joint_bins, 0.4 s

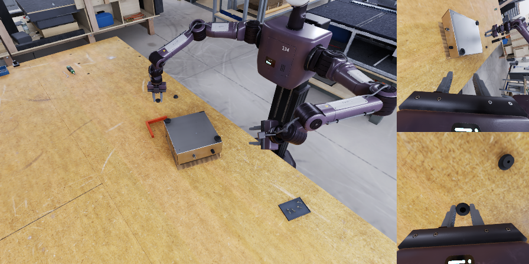R joints 90 52 -120 52 -62 17 43, 555 -510 811, 6 -1 -100, -79 61 -5, 32. L joints 103 65 -103 92 -58 47 102, 518 209 1027, 0 -76 -65, -50 -57 66, 48. Torso joints 709. Base. Camera 1141 619 1748, -45 -55 -70, -78 63 0

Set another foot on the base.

160 192 144 240 145 67 120 63 128 127 128 127 128 128 128 112 128 128 128 128
